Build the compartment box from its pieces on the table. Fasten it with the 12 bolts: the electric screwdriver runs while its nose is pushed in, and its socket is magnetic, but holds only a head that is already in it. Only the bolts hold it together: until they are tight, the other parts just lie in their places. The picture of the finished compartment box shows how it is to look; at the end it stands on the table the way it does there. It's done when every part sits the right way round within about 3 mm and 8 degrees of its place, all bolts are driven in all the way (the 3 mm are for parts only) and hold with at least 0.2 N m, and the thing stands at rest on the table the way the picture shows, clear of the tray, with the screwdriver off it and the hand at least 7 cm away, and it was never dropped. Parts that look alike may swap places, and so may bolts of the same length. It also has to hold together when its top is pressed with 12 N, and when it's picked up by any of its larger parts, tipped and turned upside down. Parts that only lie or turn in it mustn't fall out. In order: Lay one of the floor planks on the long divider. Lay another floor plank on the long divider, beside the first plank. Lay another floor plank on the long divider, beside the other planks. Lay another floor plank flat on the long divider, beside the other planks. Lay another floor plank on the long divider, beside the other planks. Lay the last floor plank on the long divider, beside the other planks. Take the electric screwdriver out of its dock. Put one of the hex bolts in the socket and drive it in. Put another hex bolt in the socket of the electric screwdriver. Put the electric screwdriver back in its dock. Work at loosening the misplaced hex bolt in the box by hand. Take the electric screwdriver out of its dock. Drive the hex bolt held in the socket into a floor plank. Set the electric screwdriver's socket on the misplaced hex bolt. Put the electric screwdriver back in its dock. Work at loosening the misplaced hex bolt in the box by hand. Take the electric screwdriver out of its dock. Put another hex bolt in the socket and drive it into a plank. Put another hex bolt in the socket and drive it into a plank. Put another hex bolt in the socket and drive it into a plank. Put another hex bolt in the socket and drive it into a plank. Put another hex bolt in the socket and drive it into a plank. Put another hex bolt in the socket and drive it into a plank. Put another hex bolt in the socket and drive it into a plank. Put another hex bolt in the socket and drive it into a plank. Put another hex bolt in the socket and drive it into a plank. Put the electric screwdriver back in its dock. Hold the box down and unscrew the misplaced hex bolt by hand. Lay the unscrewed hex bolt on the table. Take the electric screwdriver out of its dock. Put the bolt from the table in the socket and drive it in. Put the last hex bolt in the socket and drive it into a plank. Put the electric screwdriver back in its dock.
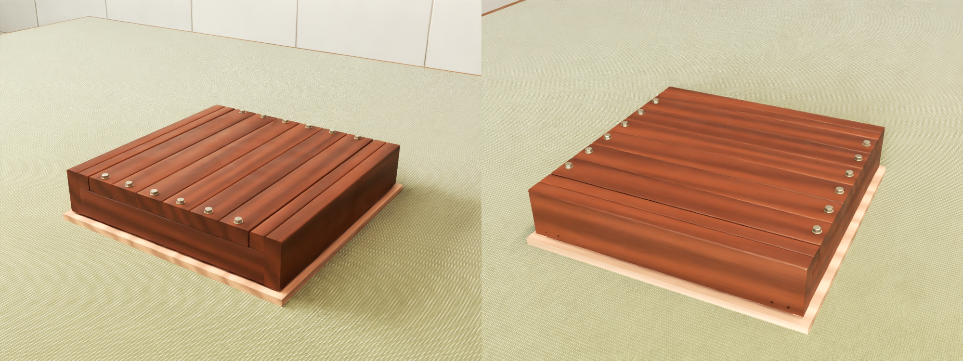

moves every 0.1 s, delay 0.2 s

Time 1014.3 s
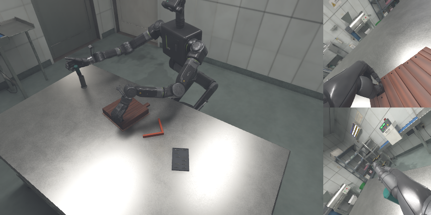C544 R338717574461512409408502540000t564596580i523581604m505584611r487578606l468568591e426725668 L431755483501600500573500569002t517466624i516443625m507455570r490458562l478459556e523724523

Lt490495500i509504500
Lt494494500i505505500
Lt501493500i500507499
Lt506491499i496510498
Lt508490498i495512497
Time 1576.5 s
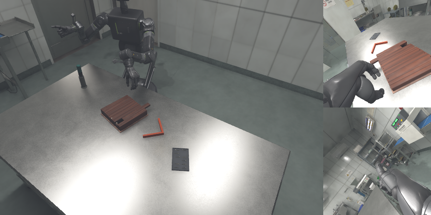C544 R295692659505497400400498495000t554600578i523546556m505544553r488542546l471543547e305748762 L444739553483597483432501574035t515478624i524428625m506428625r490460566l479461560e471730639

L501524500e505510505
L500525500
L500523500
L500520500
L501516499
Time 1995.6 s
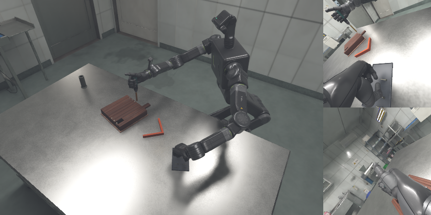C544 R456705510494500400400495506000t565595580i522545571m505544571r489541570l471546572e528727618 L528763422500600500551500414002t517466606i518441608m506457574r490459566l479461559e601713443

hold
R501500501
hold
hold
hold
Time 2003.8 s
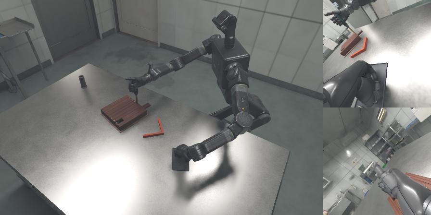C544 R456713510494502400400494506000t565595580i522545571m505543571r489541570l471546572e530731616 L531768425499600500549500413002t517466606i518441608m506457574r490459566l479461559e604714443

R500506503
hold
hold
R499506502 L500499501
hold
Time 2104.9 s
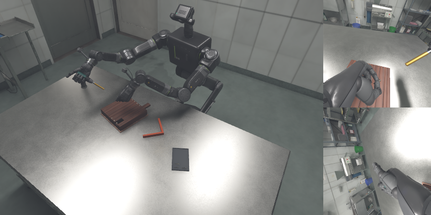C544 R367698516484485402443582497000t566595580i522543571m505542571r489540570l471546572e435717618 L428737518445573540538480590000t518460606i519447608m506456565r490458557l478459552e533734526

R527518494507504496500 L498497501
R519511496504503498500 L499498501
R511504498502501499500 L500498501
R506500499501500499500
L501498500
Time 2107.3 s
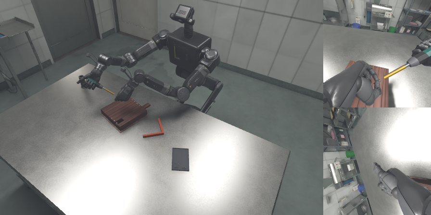C544 R380709514476498403449585511000t566595580i522543571m505542571r489540570l471546572e437724618 L426736519445573540538480590000t518460606i519447608m506456565r490458557l478459552e532733527

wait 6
L499498501
L497497501501501500500e498491496
L496496501
L497495500e498489495
L498496501
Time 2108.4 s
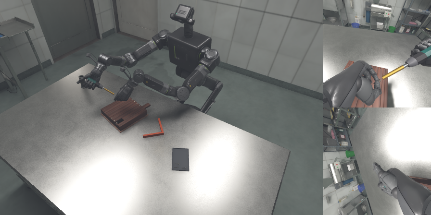C544 R380709514476498403449585511000t566595580i522543571m505542571r489540570l471546572e437724618 L425735519445573540538479590000t518460606i519447608m506456565r490458557l478459552e531731526

L499496500
L501498501
hold
hold
hold
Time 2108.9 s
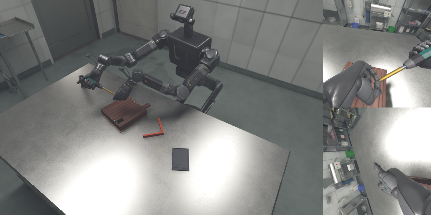C544 R380709514476498403449585511000t566595580i522543571m505542571r489540570l471546572e437724618 L424734519445573541538479590000t518460606i519447608m506456565r490458557l478459552e531728525

hold
L501498500
L500498500
L498496501e497493497
hold
L500497500500500500500e500492495
R502498500
L501498500
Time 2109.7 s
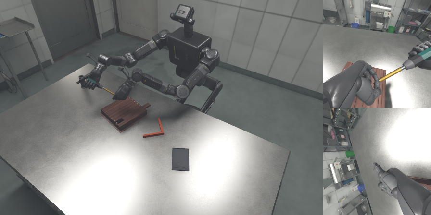C544 R380709514476498403449585511000t566595580i522543571m505542571r489540570l471546572e437724618 L423734519445573541538479590000t517460606i519447608m506456565r490458557l478459552e530727524

L502500501
L503500500
L505501499
L508502498
L510503498
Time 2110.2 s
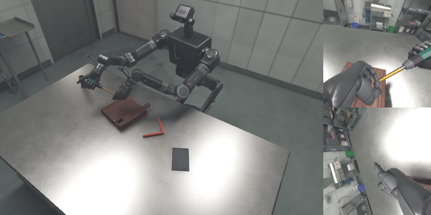C544 R380709514477498403449585511000t566595580i522543571m505542571r489540570l471546572e437724618 L423734519445573541538479590000t517460606i519447608m506456565r490458557l478459552e531726523

L511504498
L510504498
L508503499
L505501500
hold
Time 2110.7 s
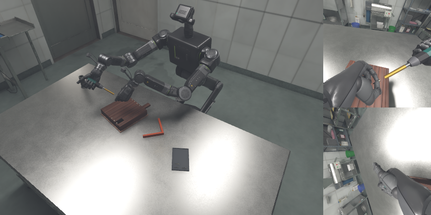C544 R380709514476498403449585511000t566595580i522543571m505542571r489540570l471546572e437724618 L427736518445573541538479590000t517460606i519447608m506456565r490458557l478459552e534729522

hold
hold
hold
L502498500
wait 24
L499498500
L497497501501500500500
L496496501
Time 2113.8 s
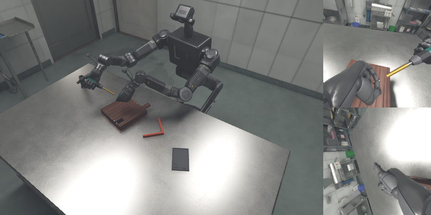C544 R380709514476498403449585511000t566595580i522543571m505542571r489540570l471546572e437724618 L428737518446573541538478590000t517460606i519447608m506456565r490458557l478459552e535730521

L496495501
L495495501
L495495502501501500500
L496495502
L497495501
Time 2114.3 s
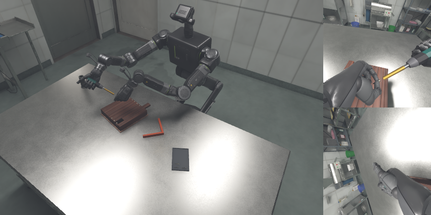C544 R380709514476498403449585511000t566595580i522543571m505542571r489540570l471546572e437724618 L425735519446573542538477590000t517460606i519447608m506456565r490458557l478459552e533728523

L498495501
L499496501
hold
hold
hold
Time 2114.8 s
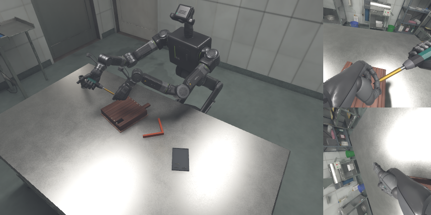C544 R380709514476498403449585511000t566595580i522543571m505542571r489540570l471546572e437724618 L423734519446573543539477589000t517460606i519447608m506456565r490458557l478459552e531726523

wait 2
L501499500
L500498500
L499497501
L499497501
hold
L500497501
hold
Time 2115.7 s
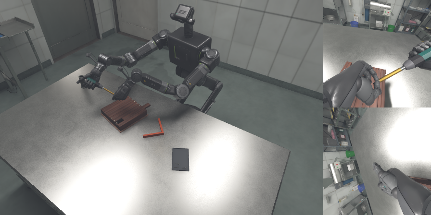C544 R380709514476498403449585511000t566595580i522543571m505542571r489540570l471546572e437723618 L422734519446573542539477589000t517460606i519447608m506456565r490458557l478459552e530726524

L502498501
L503499500
L505500499
L507502498
L510503498
L512504498
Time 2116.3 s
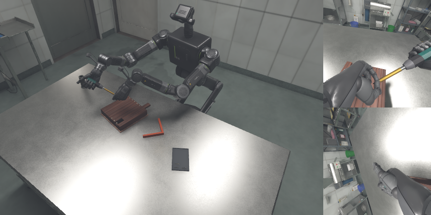C544 R380709514477498403449585511000t566595580i522543571m505542571r489540570l471546572e437724618 L423734519446573542539477589000t517460606i519447608m506456565r490458557l478459552e531726524

L510503498e508504494
L508503498
L505501499
hold
hold
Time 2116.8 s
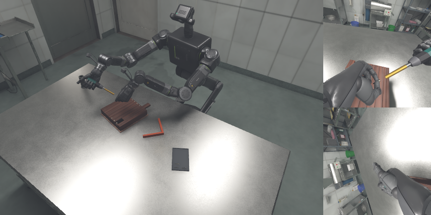C544 R380709514476498403449585511000t566595580i522543571m505542571r489540570l471546572e437724618 L427736518446573542539477589000t517460606i519447608m506456565r490458557l478459552e535729521

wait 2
R500497501
R488491504
R474483508
R469479510
R472481510
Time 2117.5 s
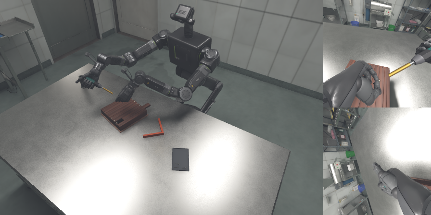C544 R378708514476498403449585511000t565595580i522543571m505542571r489540570l471546572e437723618 L427737518446573542539477589000t517460606i519447608m506456565r490458557l478459552e535729521

R484487506
hold
hold
hold
hold
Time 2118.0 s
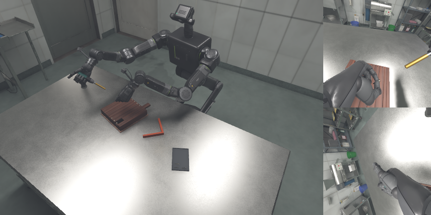C544 R366702518477498403449585511000t565595580i522543571m505542571r489540570l471546572e434714616 L427737518446573542539477589000t517460606i519447608m506456565r490458557l478459552e535729521

hold
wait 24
R509502500 L500498500
R519508499500502499500 L499498501
R527514498499503499500e504522508 L499497502
R530515498499503500500 L499497501
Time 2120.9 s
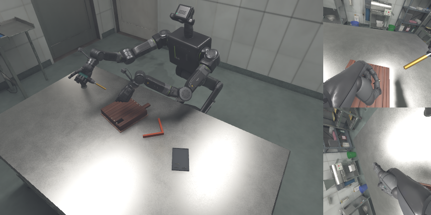C544 R368703517476498403449585511000t565595580i522543571m505542571r489540570l471546572e435715617 L427736518446573543539477589000t517460606i519447608m506456565r490458557l478459552e535729521

R525512498500502500500 L498497501
R516505498 L497496501
R508501498 L498497501
L499497501
L500498501
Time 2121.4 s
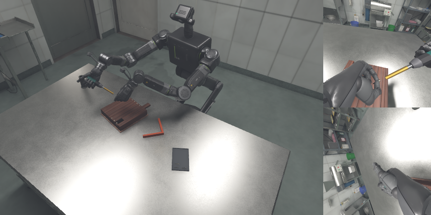C544 R379709516472497404450586512000t565595580i522543571m505542571r489540570l471546572e437725620 L425736519446573543539477589000t517460606i519447608m506456565r490458557l478459552e533728522

R502497501
hold
hold
hold
hold
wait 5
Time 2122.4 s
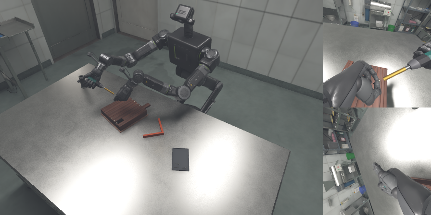C544 R379709516472497404450586512000t565595580i522543571m505542571r489540570l471546572e437725620 L425735519446573542539477589000t517460606i519447608m506456565r490458557l478459552e532728522

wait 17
L501498500
L499497501501500500500
L498496502
L497495502501501500500
L498495502
L499496502
hold
hold
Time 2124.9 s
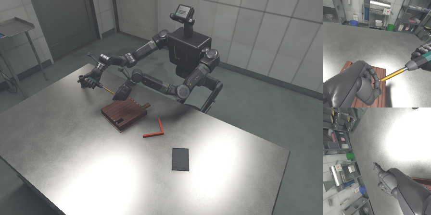C544 R379709516472497404450586512000t565595580i522543571m505542571r489540570l471546572e437725620 L423734520447572544540475588000t517460606i519447608m506456565r490458557l478459552e531726523

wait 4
L501498501
L499497501
L498496502
hold
hold
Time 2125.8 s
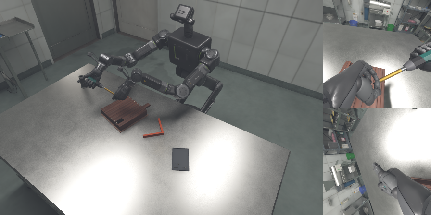C544 R379709516472497404450586512000t565595580i522543571m505542571r489540570l471546572e437725620 L423734520447572544540475588000t517460606i519447608m506456565r490458557l478459552e530726523

hold
L502498500
L503498499
L504500499
L506501499
L509503498
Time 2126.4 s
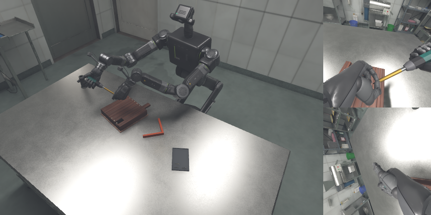C544 R379709516473497404450586512000t565595580i522543571m505542571r489540570l471546572e437725620 L422733520447572544540476588000t517460606i519447608m506456565r490458557l478459552e530725523

L511503498
L511504498
L509504498
L506503498
hold
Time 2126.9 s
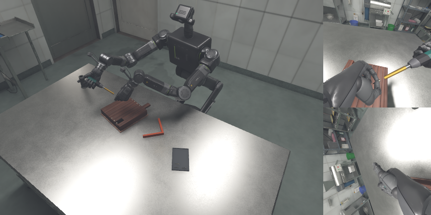C544 R379709516472497404450586512000t565595580i522543571m505542571r489540570l471546572e437725620 L426735519447572544540476589000t517460606i519447608m506456565r490458557l478459552e533728522

hold
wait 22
L500497501
L498496501
L496495502
L495495502
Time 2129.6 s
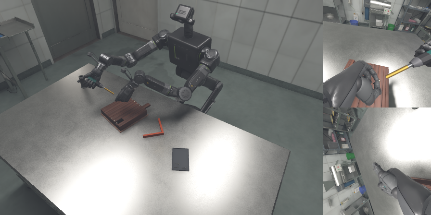C544 R379709516472497404450586512000t565595580i522543571m505542571r489540570l471546572e437725620 L427736519447572544540475588000t517460606i519447608m506456565r490458557l478459552e534729522

L495494502
L495495502
L497495502
L498496501
L500497500
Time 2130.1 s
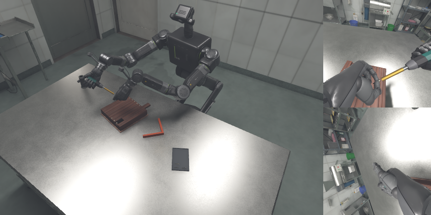C544 R379709516472497404450586512000t565595580i522543571m505542571r489540570l471546572e437725620 L424734520447572544540475588000t517460606i519447608m506456565r490458557l478459552e531727523

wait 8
L501499501
hold
hold
hold
hold
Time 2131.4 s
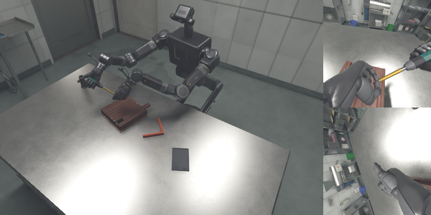C544 R379709516472497404450586512000t565595580i522543571m505542571r489540570l471546572e437725620 L423734520447572544540475588000t517460606i519447608m506456565r490458557l478459552e530726523

hold
hold
L501498500
L499497500
L498497501
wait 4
L503498500
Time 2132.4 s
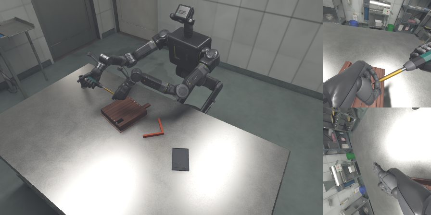C544 R379709517473497404450586512000t566595580i522543570m505542571r489540570l471546572e437725620 L422734520447572544540475588000t517460606i519447608m506456565r490458557l478459552e530725524

L505500499
L507502499
L509504498
L510504497
L510503497
L509502498
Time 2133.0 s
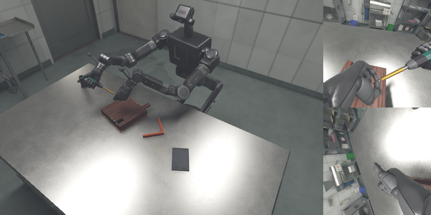C544 R379709516472497404450586512000t565595580i522543571m505542571r489540570l471546572e437725620 L425735520447572544540476589000t517460606i519447608m506456565r490458557l478459552e531727523

L507502499
hold
hold
hold
hold
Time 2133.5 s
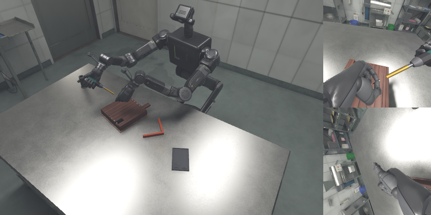C544 R379709516472497404450586512000t565595580i522543571m505542571r489540570l471546572e437725620 L427736519447572544540475588000t517460606i519447608m506456565r490458557l478459552e534730522

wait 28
L503499498
L510499493499499498500
L517499485498498497500e510497489
L525499478497498496500
L531500473496498495500
L536502469496498493500
